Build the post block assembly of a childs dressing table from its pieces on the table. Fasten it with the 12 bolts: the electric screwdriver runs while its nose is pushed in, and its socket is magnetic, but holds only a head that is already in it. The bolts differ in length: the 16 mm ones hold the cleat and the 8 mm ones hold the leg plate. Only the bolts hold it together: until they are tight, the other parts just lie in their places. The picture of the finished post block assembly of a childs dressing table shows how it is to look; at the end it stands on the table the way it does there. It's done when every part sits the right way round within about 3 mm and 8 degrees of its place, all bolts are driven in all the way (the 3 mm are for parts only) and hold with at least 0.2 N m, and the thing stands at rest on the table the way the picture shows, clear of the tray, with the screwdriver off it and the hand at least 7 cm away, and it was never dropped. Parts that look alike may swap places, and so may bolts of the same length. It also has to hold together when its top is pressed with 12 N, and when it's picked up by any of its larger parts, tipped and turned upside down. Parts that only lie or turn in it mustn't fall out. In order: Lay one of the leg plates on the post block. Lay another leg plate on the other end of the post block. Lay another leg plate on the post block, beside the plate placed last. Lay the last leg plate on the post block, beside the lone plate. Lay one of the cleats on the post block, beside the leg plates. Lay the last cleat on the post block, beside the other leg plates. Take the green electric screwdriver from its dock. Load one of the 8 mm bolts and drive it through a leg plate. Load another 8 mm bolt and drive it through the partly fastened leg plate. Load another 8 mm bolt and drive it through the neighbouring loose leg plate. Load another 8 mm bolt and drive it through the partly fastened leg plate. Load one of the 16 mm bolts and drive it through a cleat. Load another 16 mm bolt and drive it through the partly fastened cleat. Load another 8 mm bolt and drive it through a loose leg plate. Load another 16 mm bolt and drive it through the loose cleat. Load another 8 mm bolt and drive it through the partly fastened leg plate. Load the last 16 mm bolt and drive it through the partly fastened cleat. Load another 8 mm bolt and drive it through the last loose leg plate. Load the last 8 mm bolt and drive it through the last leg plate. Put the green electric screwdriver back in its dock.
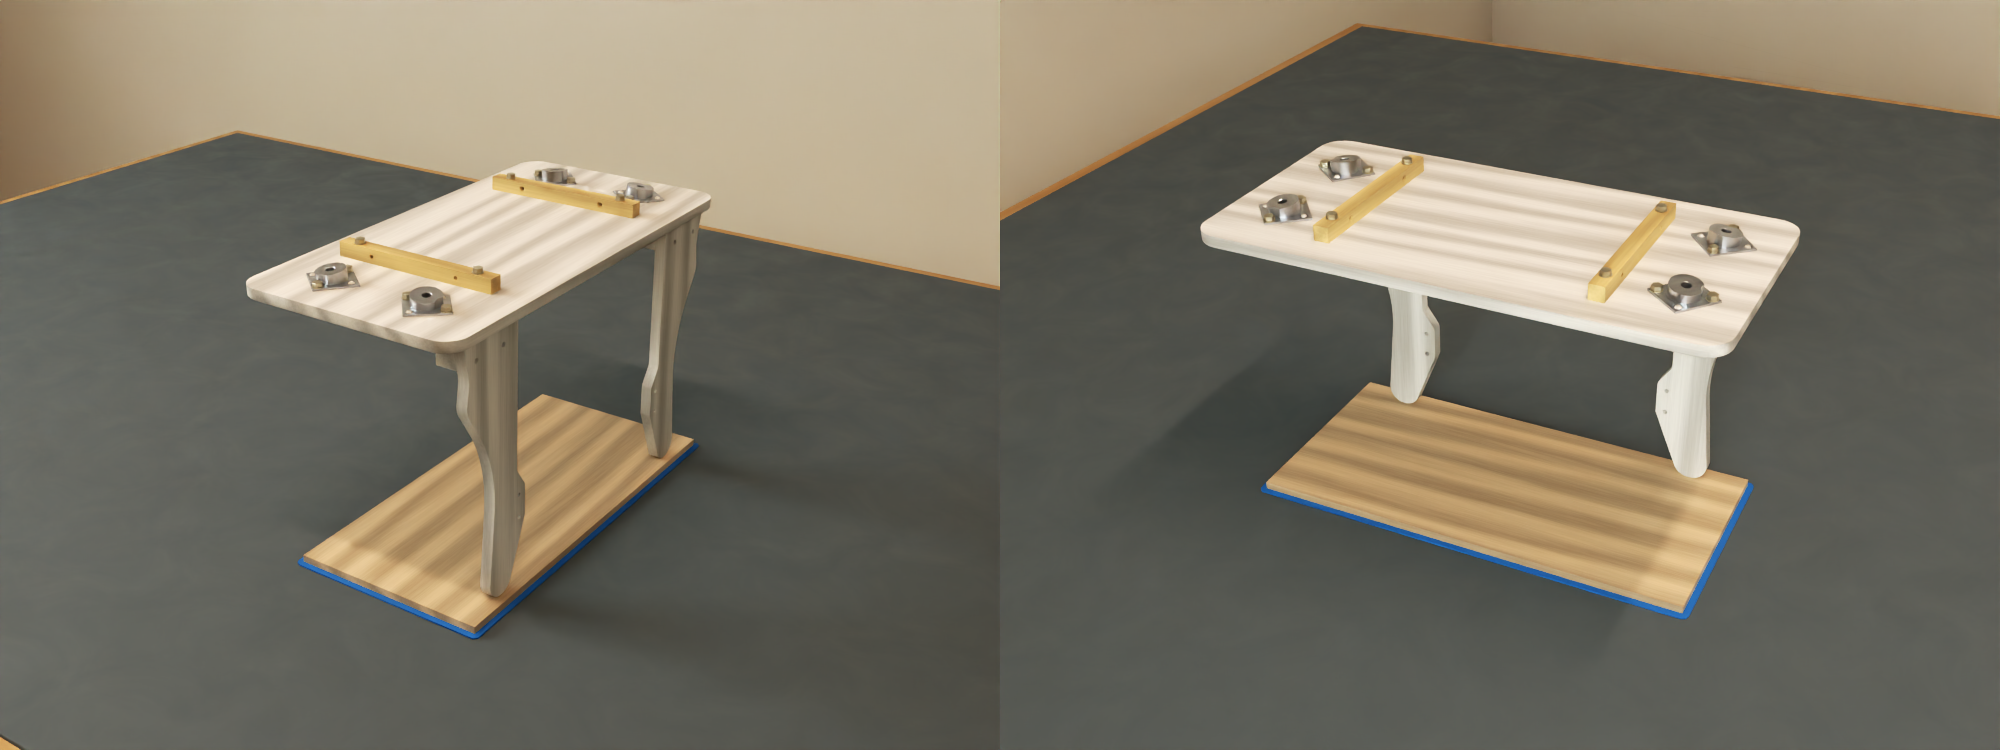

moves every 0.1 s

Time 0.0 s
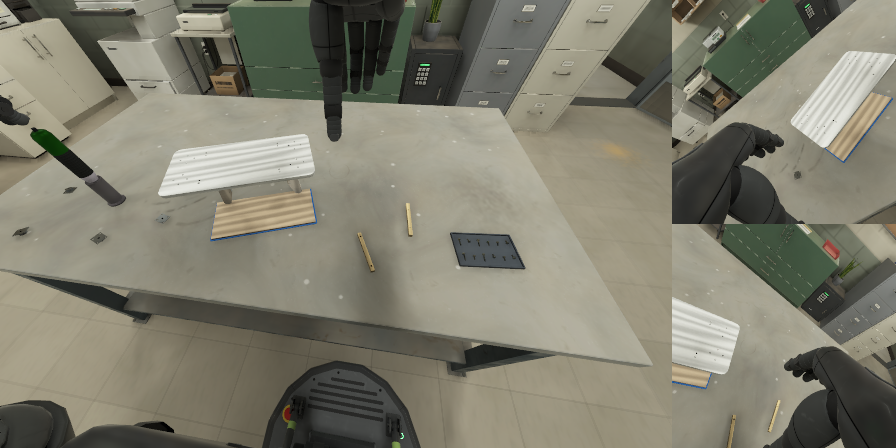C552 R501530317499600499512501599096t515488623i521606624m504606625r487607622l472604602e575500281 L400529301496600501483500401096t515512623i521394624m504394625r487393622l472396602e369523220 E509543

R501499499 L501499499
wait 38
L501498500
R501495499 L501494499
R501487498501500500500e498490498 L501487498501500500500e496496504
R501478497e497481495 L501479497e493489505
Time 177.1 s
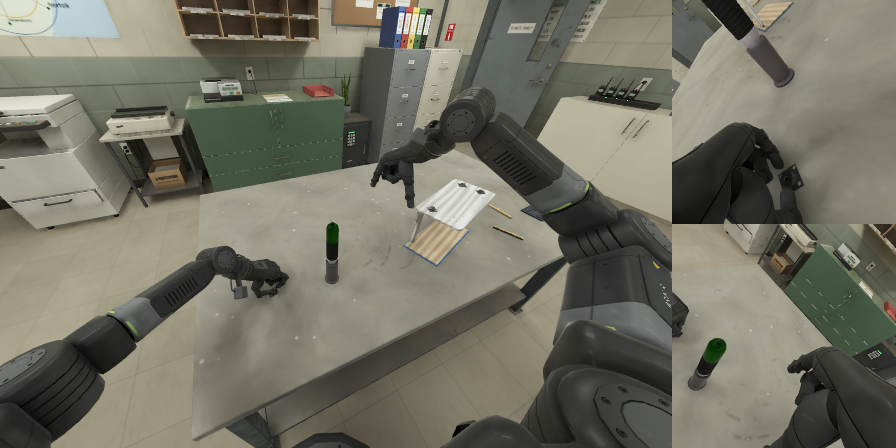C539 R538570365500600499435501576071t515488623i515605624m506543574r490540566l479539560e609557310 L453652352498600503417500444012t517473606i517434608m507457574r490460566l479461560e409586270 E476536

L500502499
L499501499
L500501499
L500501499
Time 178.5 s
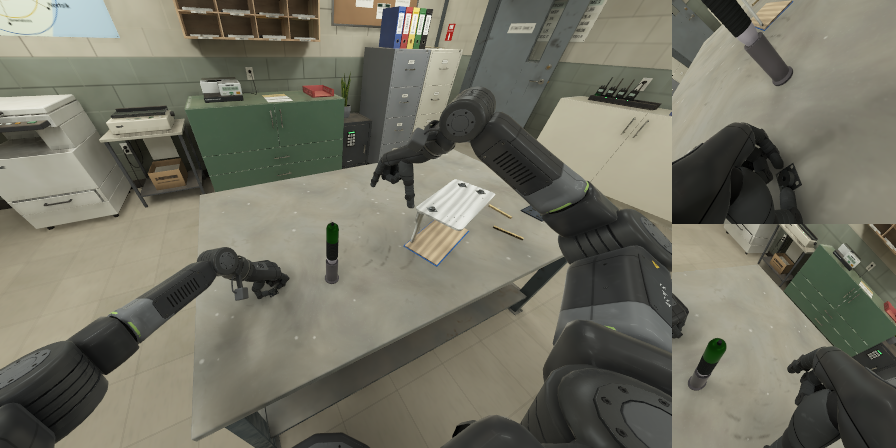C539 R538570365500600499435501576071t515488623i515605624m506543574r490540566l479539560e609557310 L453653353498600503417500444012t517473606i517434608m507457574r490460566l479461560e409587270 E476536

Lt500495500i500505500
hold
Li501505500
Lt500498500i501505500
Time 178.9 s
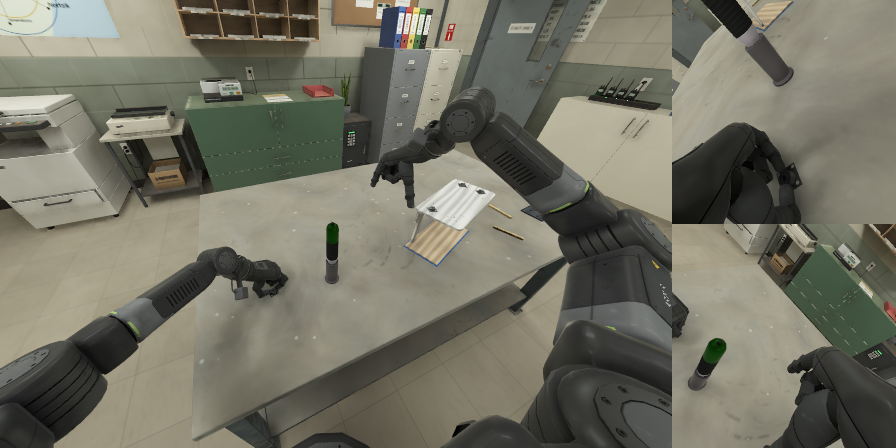C539 R538570365500600499435501576071t515488623i515605624m506543574r490540566l479539560e609557310 L453653353498600503417500444006t517469607i518438608m507457574r490460566l479461560e409587270 E476536

Lt500502499i500501499
Lt500500499i500503498m500500499r500500498l500500498
Lt501496498i501504497m500500497r500500497l501500497
Lr500500497
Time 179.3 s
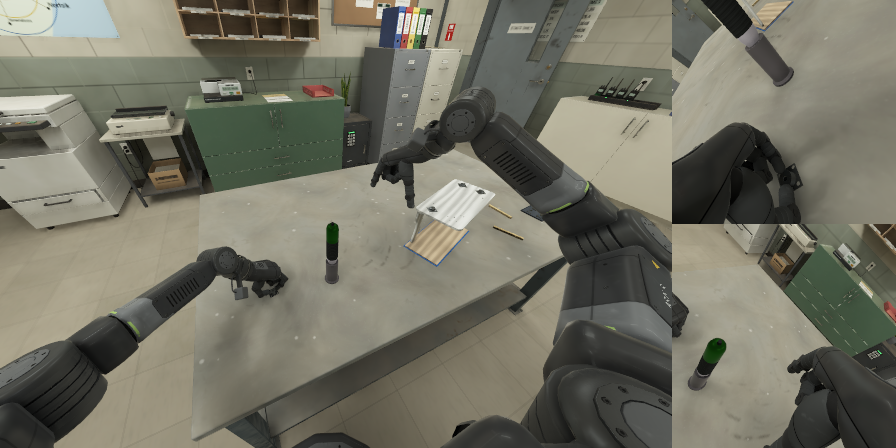C539 R538570365500600499435501576071t515488623i515605624m506543574r490540566l479539560e609557310 L453653353498600503417500444005t518469606i518440607m507456572r490460564l479461558e409587270 E476536

Li501503499m500500497r500500497l501499497
Lt500497499m500500497r500500497
Li500504499m500500497r500500497l500500498
Lm500500497r500499498l500499498
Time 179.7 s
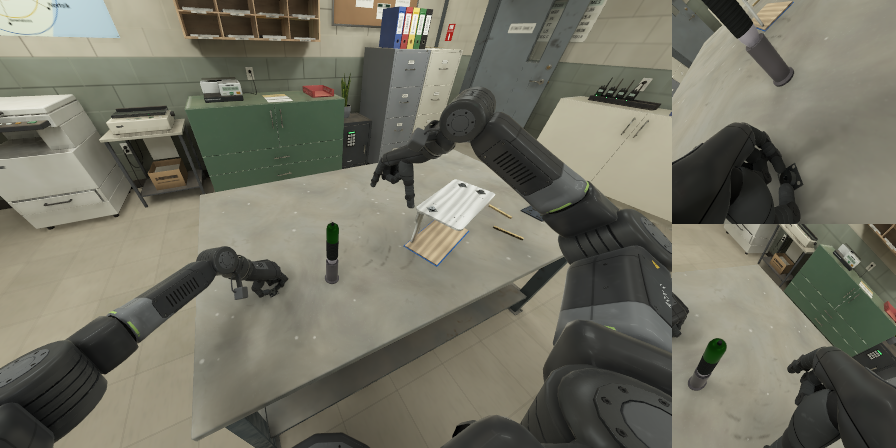C539 R538570365500600499435501576071t515488623i515605624m506543574r490540566l479539560e609557310 L453653353498600503417500444005t518468606i518440608m507456568r490460560l479460555e409586270 E476536

hold
hold
Lr499499499
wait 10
L500496499
L500490499
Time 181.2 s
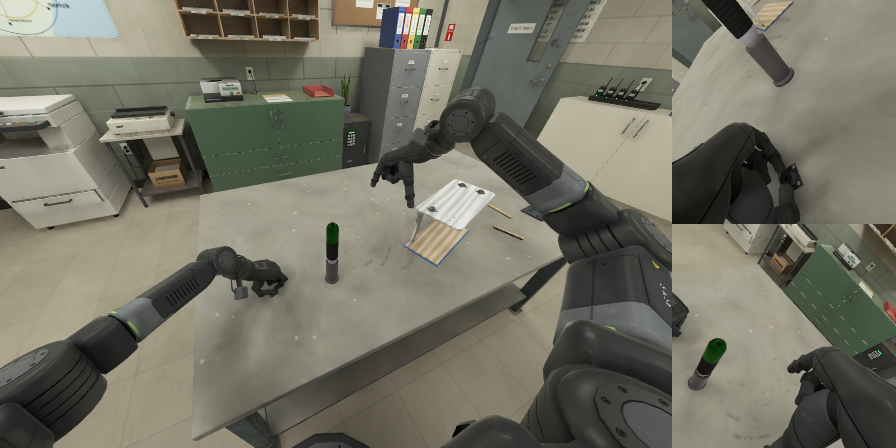C539 R538570365500600499435501576071t515488623i515605624m506543574r490540566l479539560e609557310 L453652353498600503417500444005t517468606i518440608m507456567r490459559l479459554e409586270 E476536

L500479499
L499469499t501495498i501506498m500499499
L499461499m500499498r500499498l500500499
L499458498t501494497m500499498l500499498
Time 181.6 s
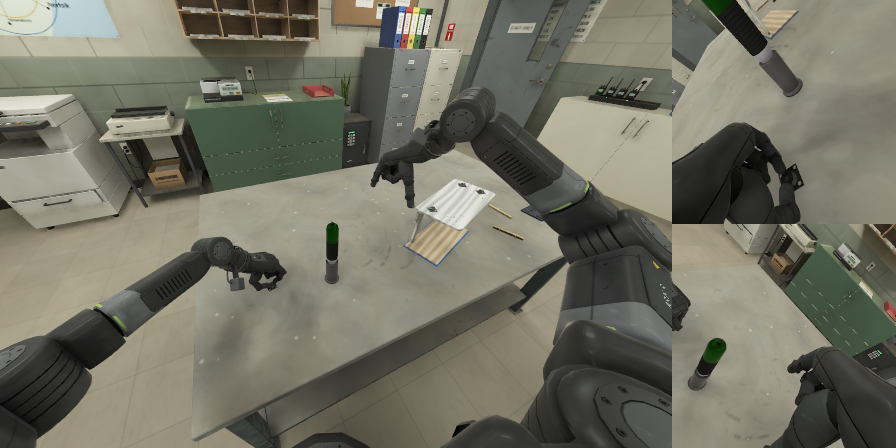C539 R538570365500600499435501576071t515488623i515605624m506543574r490540566l479539560e609557310 L453642352498600504417500443005t518468607i518440608m507456566r490458559l479459553e405582270 E476536

L500457498i501506497m500499498r500499498e490477502
L500457499
L500457499m500500499r500499499l500500499
L500457499t500495497m500500499
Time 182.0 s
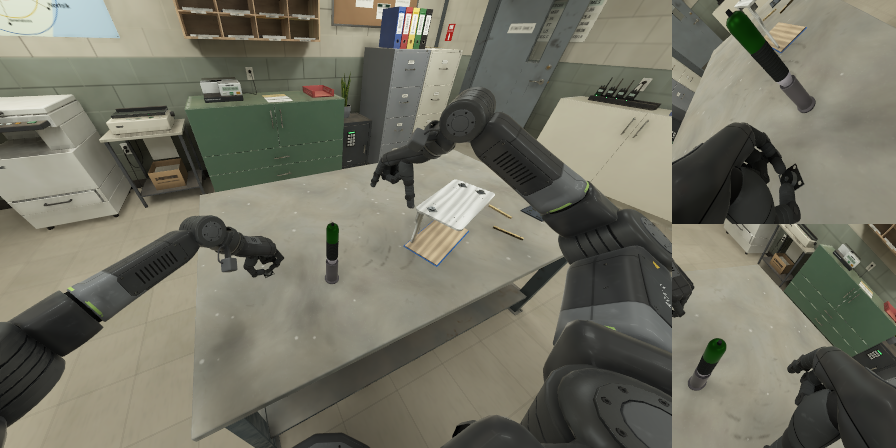C539 R538570365500600499435501576071t515488623i515605624m506543574r490540566l479539560e609557310 L454626352498600504417500444005t518468607i518440609m507455564r490457557l478458551e402573270 E476536

L499458499
L499457499
L500457499e498477504
L500458499
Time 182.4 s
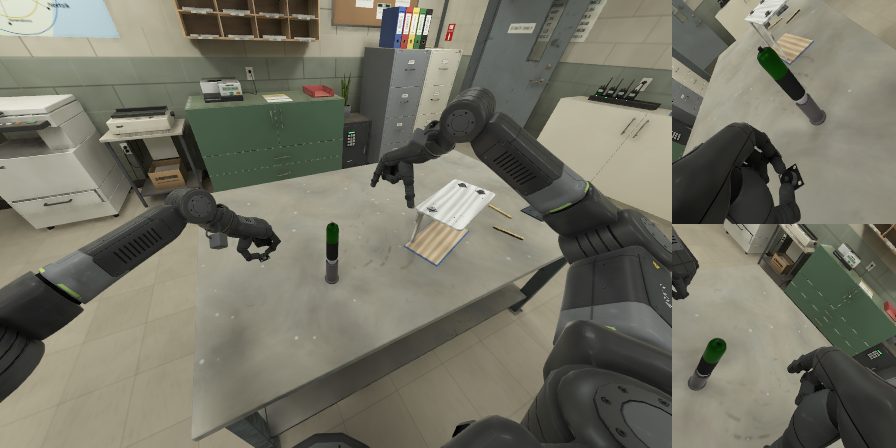C539 R538570365500600499435501576071t515488623i515605624m506543574r490540566l479539560e609557310 L453609352498600504418501443005t518468607i518440609m507455563r490457556l478458551e400565271 E476536

L500458499
L500457498
L500459498
L499463499e503479503
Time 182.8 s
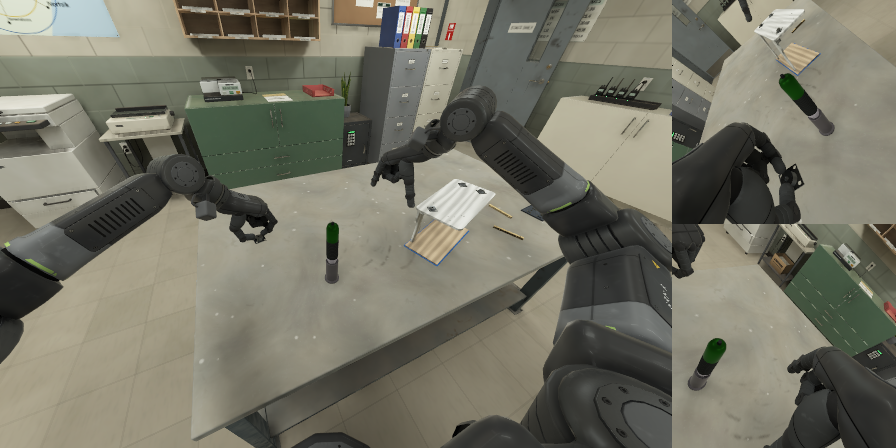C539 R538569365500600499435501576071t515488623i515605624m506543574r490540566l479539560e609557310 L454593352498600504417500443005t518468607i518440609m507455563r490457556l478458551e400557272 E476536

L499470499
L499479499
L500489499
hold
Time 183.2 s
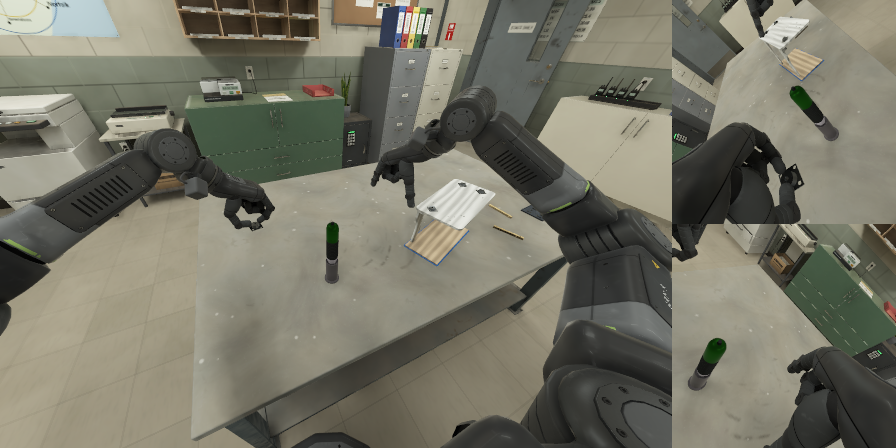C539 R538569365500600499435501576071t515488623i515605624m506543574r490540566l479539560e609557310 L453584353498600504417500443005t518468607i518440609m507455563r490457556l478458551e401552273 E476536

L499498498
hold
hold
L500499499
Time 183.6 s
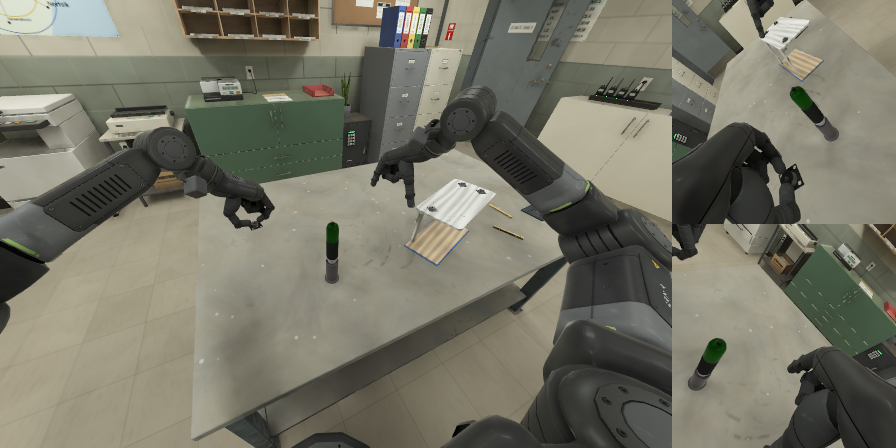C539 R538569365500600499435501576071t515488623i515605624m506543574r490540566l479539560e609557310 L453584352498600503417500444005t518468607i518440609m507455563r490457556l478458551e401552272 E476536

B500498500
B500493500
Li501507496 B500487500
B500481500
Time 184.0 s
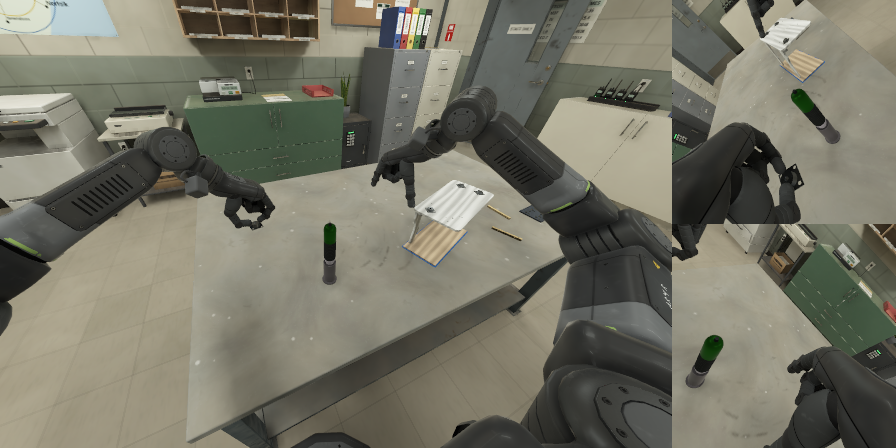C539 R539569365500600499435501576071t515488623i515605624m506543574r490540566l479539560e609557310 L454584353498600504418501443005t518468607i518440609m507455563r490457556l478458551e401552273 E476536

B499475500
B499469500
B499464500
B499458500
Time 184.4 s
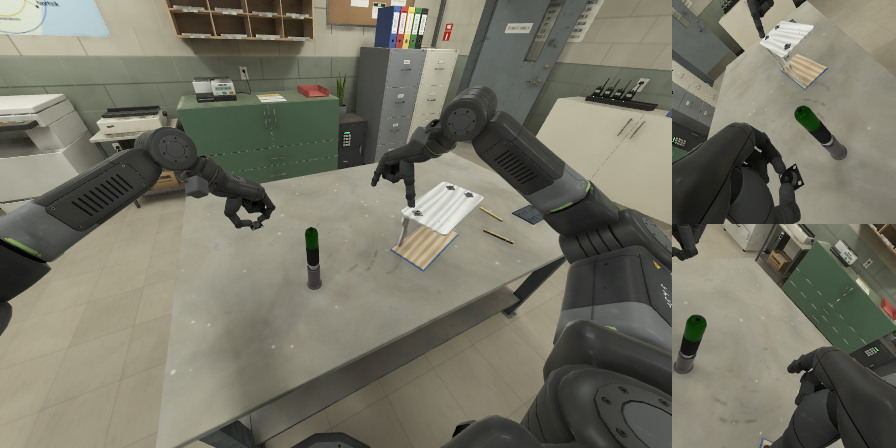C539 R539569365500600499435501576071t515488623i515605624m506543574r490540566l479539560e607557309 L454584353498600504417501444005t518468607i518440608m507455563r490457556l478458551e400552272 E476536

B499453501
B500450501
Lt499495498 B499447500
B499443500
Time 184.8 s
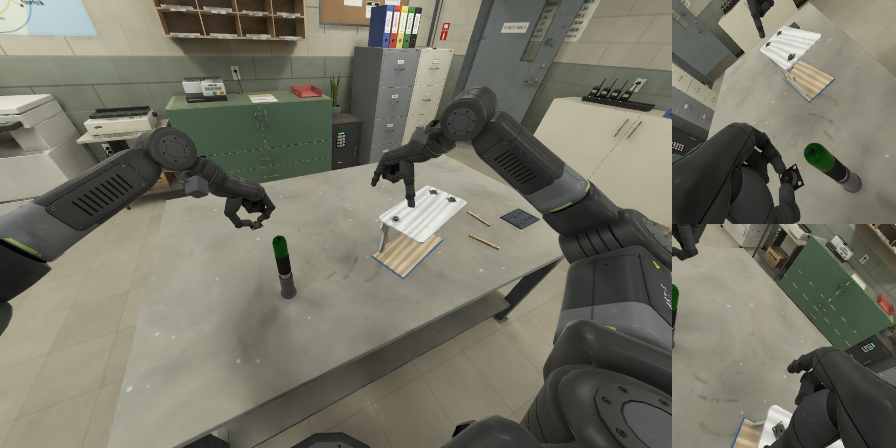C539 R539569365500600499435501576071t515488623i515605624m506543574r490540566l479539560e607557308 L454584353498600503417501443005t517468607i518440608m507455563r490457556l478458551e399552272 E476536

B499440500
B499439500
Lt501495497 B499437500
B499437501
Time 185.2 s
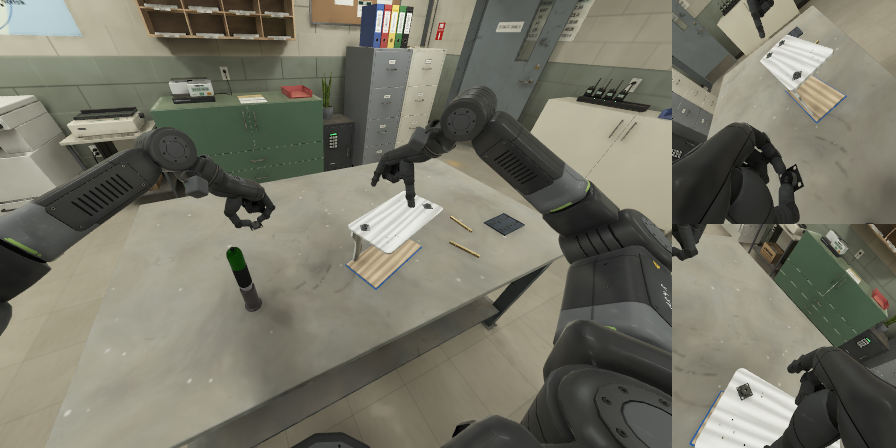C539 R539569365500600499435501576071t515488623i515605624m506543574r490540566l479539560e606557308 L454584353498600503417500444005t517468607i518440608m507455563r490457556l478458551e398552271 E476536

B499438501
B499438500
B499439500
B499440500
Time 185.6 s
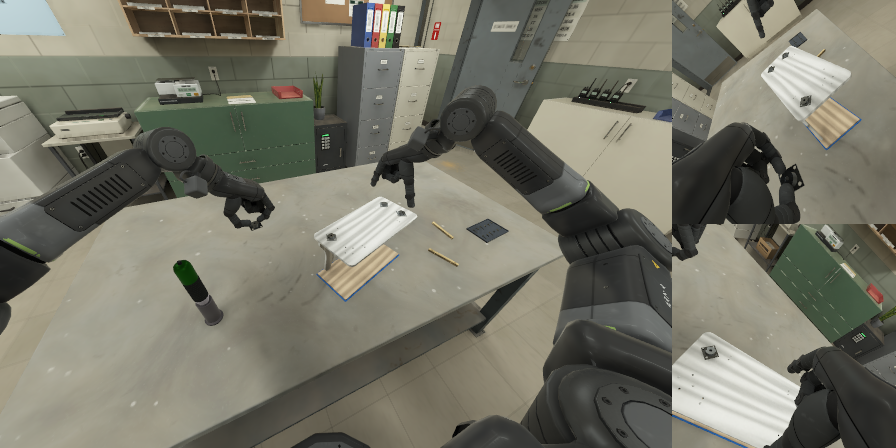C539 R538569365500600499435501576071t515488623i515605624m506543574r490540566l479539560e606557308 L453584352498600503417500443005t518468607i518440608m507455563r490457556l478458551e398552271 E476536

B499443500
B499446500
B499450501
B499453501
